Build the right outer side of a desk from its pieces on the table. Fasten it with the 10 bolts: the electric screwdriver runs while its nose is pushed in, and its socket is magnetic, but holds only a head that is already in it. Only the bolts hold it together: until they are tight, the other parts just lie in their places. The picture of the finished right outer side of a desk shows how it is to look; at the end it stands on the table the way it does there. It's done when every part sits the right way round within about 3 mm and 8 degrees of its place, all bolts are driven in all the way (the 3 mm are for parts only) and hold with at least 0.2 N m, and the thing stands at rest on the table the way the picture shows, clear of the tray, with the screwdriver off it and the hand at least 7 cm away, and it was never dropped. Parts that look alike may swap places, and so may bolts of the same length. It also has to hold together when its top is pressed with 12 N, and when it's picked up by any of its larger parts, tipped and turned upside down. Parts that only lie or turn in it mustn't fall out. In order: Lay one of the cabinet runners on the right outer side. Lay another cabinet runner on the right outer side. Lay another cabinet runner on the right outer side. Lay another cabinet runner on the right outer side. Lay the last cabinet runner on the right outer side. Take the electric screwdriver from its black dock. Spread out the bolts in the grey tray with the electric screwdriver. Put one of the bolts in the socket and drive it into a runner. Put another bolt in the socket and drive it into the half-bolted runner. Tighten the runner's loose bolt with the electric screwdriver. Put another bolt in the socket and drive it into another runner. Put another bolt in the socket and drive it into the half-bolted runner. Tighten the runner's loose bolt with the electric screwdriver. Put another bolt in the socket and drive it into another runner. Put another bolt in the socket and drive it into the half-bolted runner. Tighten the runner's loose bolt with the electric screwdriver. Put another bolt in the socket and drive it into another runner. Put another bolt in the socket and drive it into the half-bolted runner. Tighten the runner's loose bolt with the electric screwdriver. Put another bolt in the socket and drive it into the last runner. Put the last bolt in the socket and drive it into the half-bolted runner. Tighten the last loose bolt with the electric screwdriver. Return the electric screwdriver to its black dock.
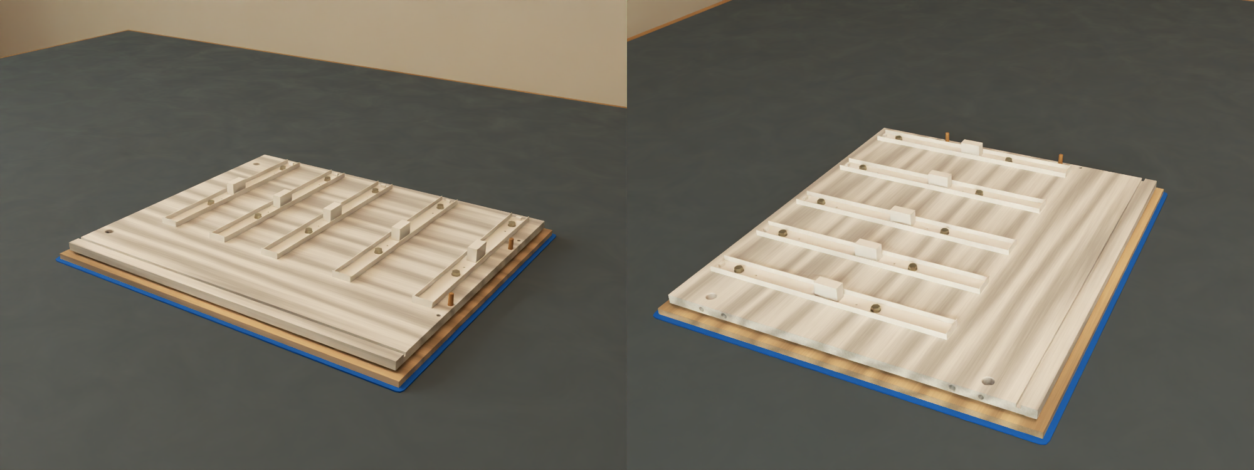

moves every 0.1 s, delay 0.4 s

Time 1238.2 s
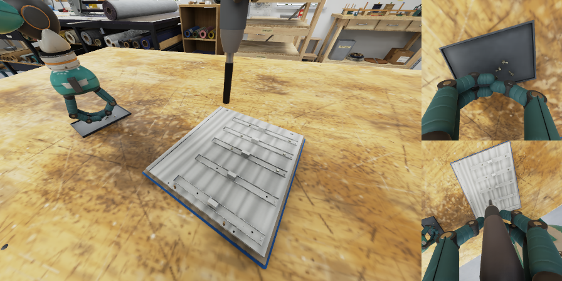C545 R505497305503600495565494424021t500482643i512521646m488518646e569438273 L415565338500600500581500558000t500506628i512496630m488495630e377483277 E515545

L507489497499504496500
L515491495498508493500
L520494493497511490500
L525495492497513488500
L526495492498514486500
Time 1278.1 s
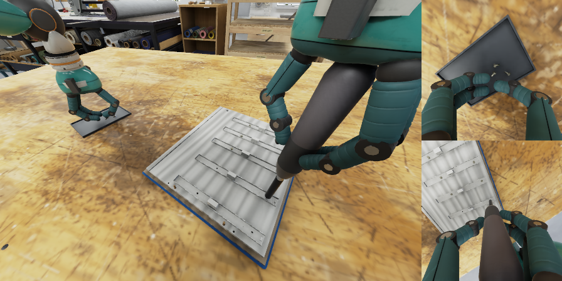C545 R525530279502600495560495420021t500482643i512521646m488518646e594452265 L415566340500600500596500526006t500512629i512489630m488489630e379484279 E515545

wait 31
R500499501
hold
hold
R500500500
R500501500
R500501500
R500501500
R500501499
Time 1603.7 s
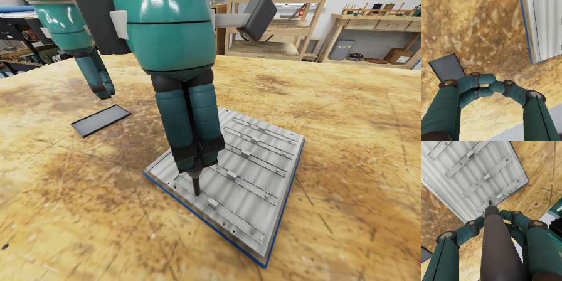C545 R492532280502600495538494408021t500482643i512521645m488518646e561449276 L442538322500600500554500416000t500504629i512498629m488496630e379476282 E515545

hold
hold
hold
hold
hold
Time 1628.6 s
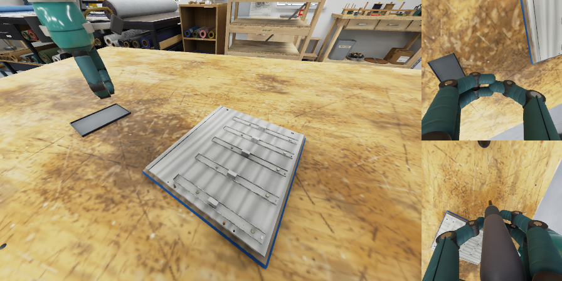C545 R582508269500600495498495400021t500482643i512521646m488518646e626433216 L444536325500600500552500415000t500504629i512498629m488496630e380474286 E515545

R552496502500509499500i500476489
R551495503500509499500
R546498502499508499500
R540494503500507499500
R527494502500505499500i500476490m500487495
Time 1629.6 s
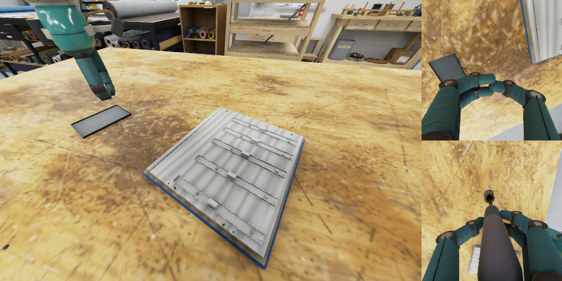C545 R630506272499600494471494404020t500481643i512521645m488517646e629438200 L442538322500600500554500416000t500504629i512498629m488496630e379476281 E515545

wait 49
Ri500477490
hold
hold
hold
hold
hold
hold
hold
hold
hold
hold
hold
hold
hold
hold
hold
hold
hold
hold
hold
hold
hold
hold
hold
hold
hold
hold
hold
hold
hold
hold
hold
hold
hold
hold
hold
hold
hold
hold
hold
hold
hold
hold
hold
hold
hold
hold
hold
hold
Ri500477491
hold
hold
hold
hold
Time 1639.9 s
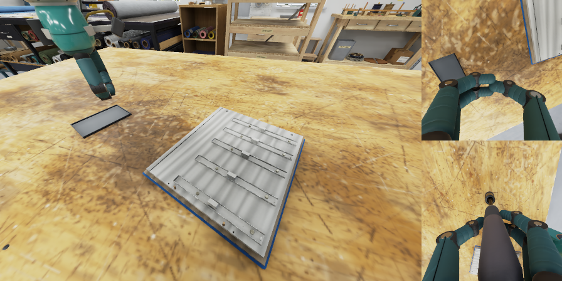C545 R631506272499600494470495405020t500482643i512521645m488517646e629438201 L442538322500600500554500416000t500504629i512498629m488496630e379476281 E515545

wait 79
Rt500523488
hold
hold
Rt500523489
Ri500476490
hold
hold
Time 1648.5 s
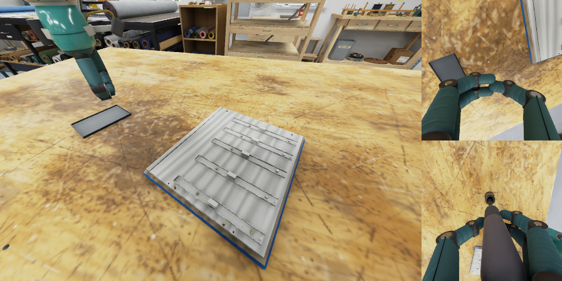C545 R631506272499600494470495405020t500482643i512521646m488518646e629438201 L442538322500600500554500416000t500504629i512498629m488496630e379476281 E515545

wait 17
E495498
E476492
E446482
E412471
E383461
E365455
E359453
E366455
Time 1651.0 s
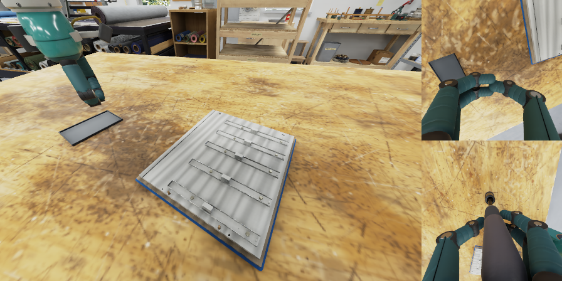C544 R632506277500600494476495403020t500482643i512521646m488518646e634439206 L441538317500600500558500419000t500504629i512498629m488496630e380476273 E510543

E387462
E419473
hold
hold
hold
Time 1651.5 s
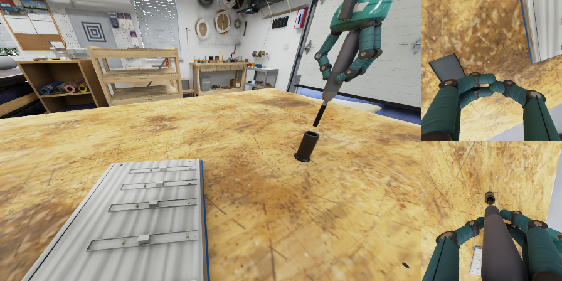C532 R575512341503600495536495407020t500482643i512521646m488518646e618444284 L396544262500600500595500467000t500504629i512498629m488496630e372482191 E471530

hold
hold
hold
hold
hold
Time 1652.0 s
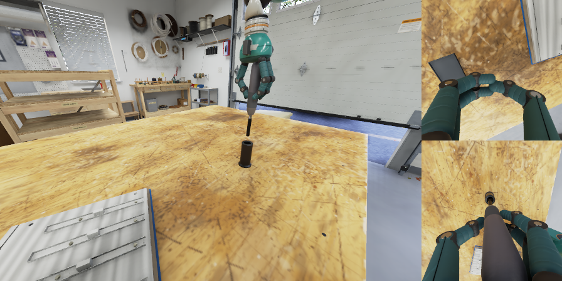C525 R531513363504600497568495427020t500482643i512521646m488518646e591445326 L393545225500600500600500504000t500504629i512498629m488496630e396483150 E455525

hold
hold
hold
hold
hold
hold
hold
Rt500522490
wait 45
Ri500476489
hold
hold
Ri500476490
R500501500
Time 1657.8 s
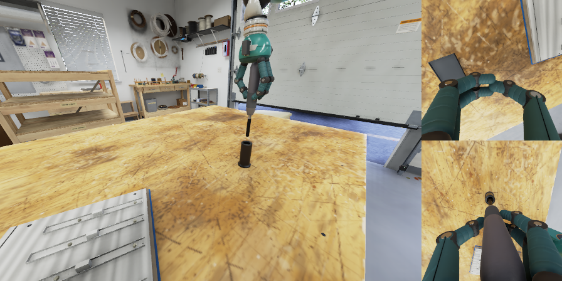C525 R530513363505600497568495427020t500482643i512521646m488518646e591445326 L393545225500600500600500504000t500504629i512498629m488496630e396483150 E455525

R501505500499500500500
R501508500
R500511500
R500512500
R500514499
R499517499
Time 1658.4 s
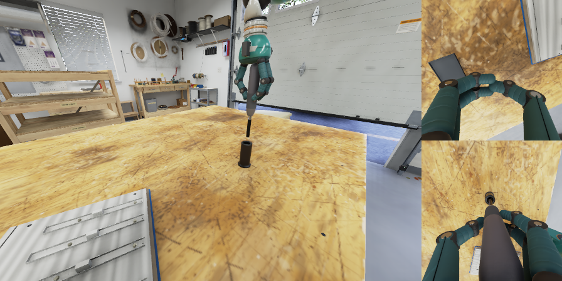C525 R530514363505600496568494427020t500482643i512521645m488518646e591446326 L393545225500600500600500504000t500504629i512498629m488496630e396483150 E455525

R499520500
R499523501
R499524501
R500523500e493503504
R500522500
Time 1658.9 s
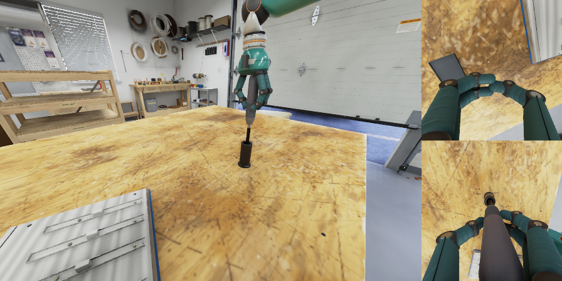C525 R530522363505600496568494427020t500482643i512521645m488518646e590447327 L393545225500600500600500504000t500504629i512498629m488496630e396483150 E455525

R500518500
R500515499
R500510500
R500506500
R501504500
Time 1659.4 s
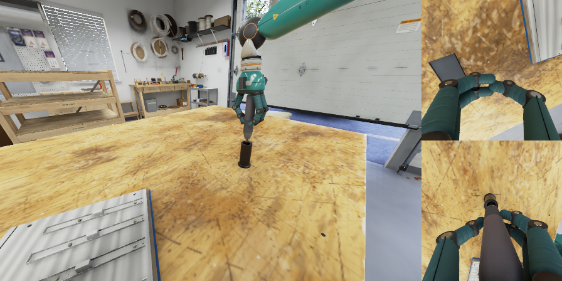C525 R530535364504600496568494427020t500482643i512521645m488518646e587450329 L393545225500600501600500504000t500504629i512498629m488496630e396483150 E455525

R501502500
R500501500
hold
hold
hold
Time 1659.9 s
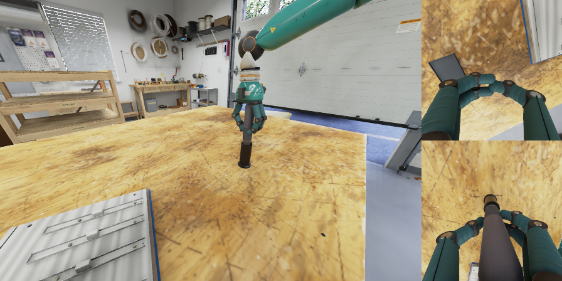C525 R530541363505600496568494427020t500482643i512521645m488518646e586452330 L393546225500600500600500504000t500504629i512498629m488496630e396483150 E455525

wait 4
R500501500t500512496i500487496m500493498
Rt500500499i500499500m500499500
Rt500499500i500501500m500501500
Rt500498500i500503500m500503500
Rt500497500i500503500m500504500
Rt500492500i500507500m500510500
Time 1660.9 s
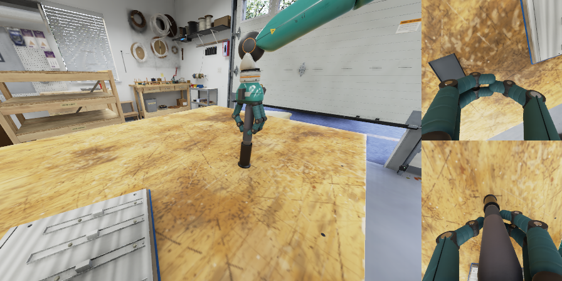C525 R530541364505600496568494427021t500481644i512521645m488518646e586452330 L393546225500600500600500504000t500504629i512498629m488496630e396483150 E455525

Rt500491501i500508500m500510500
Ri500504501m500507501
hold
Rt500498501
Rt500492501i500507500m500507500
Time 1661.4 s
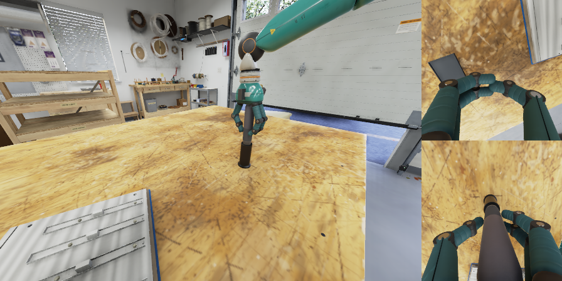C525 R530542364505600496568494427031t500476644i512526646m488523646e586452331 L393546225500600500600500504000t500504629i512498629m488496630e396484150 E455525

Ri500507500
hold
hold
hold
hold
R500498500
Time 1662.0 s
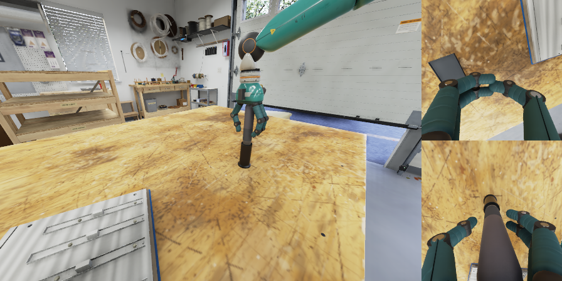C525 R530542364505600496568494427053t500464646i512535647m488534647e586452330 L393546225500600500600500504000t500504629i512498629m488496630e396484150 E455525

R500495500
R500487500
R501476500
R501468500t500499500i500501500m500501500
R500464500
R500462500t500497500i500503500m500503500
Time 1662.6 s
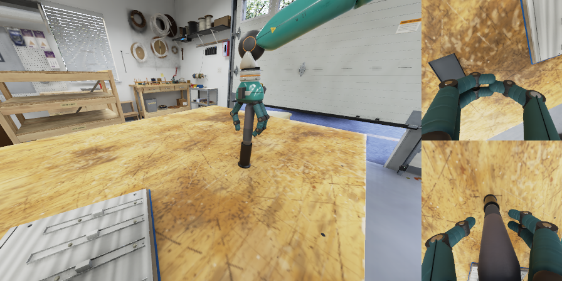C525 R530540363505600496568494427057t500462646i512537647m488536647e586452330 L393546225500600500600500504000t500504629i512498629m488496630e396483150 E455525

R498460499
R498462499
R498466499500500499500
R499473500m500501500
R500483501
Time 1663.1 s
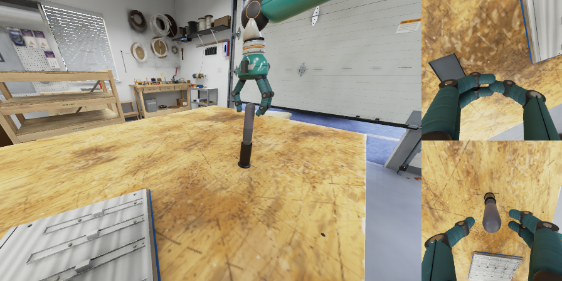C525 R530522363504600496568494427061t500460646i512538647m488538647e590448328 L393546225500600500600500504000t500504629i512498629m488496630e396483150 E455525

R501493501
R501498500
hold
hold
hold
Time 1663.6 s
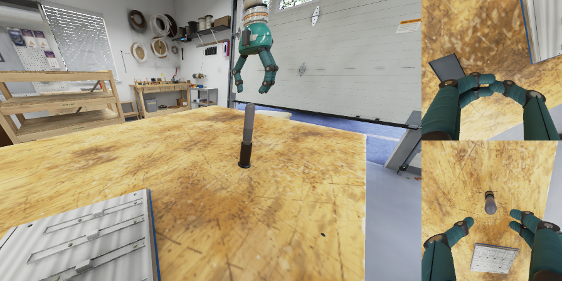C525 R530508363505600496568494427063t500459646i512540647m488540647e591445326 L393546225500600500600500504000t500504629i512498629m488496630e396484150 E455525

hold
hold
hold
hold
hold
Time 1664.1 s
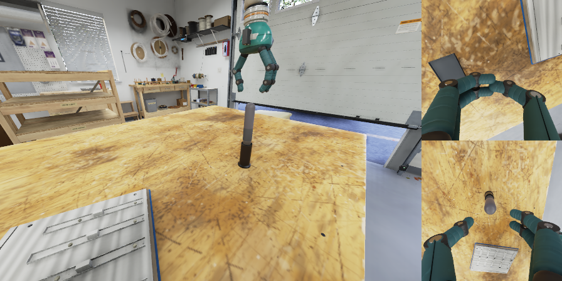C525 R530508363505600496568494427063t500459646i512540647m488540647e591445326 L393546225500600500600500504000t500504629i512498629m488496630e396483150 E455525

hold
hold
hold
hold
hold
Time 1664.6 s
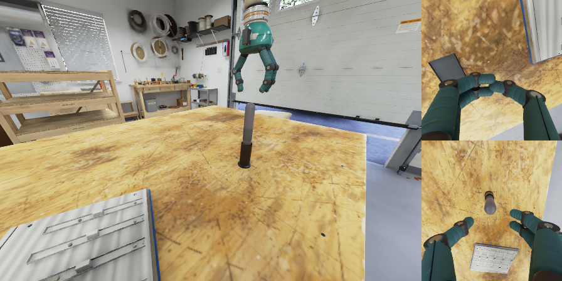C525 R530508363505600496568494427063t500459646i512540647m488540647e591445326 L393546225500600500600500504000t500504629i512498629m488496630e396483150 E455525

done
